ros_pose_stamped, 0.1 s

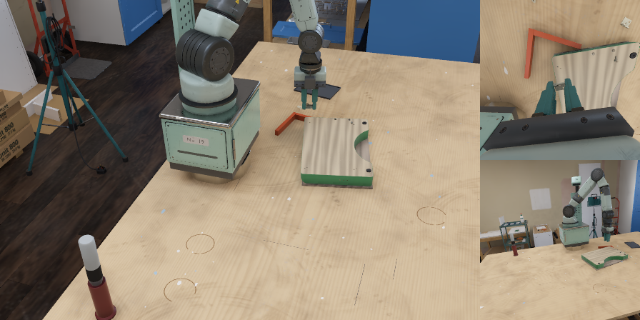R 224 233 878, 0 0 -100, 97 23 0, 21. Camera 557 -1236 1749, -30 76 -58, 94 34 -5
pose: {position: {x: 0.2235, y: 0.2330, z: 0.8776}, orientation: {x: 0.622, y: 0.783, z: 0.000, w: 0.002}}
gripper: {position: 0.0206}

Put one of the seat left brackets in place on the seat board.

pose: {position: {x: 0.2177, y: 0.2486, z: 0.8701}, orientation: {x: 0.631, y: 0.776, z: 0.002, w: 0.001}}
gripper: {position: 0.0000}
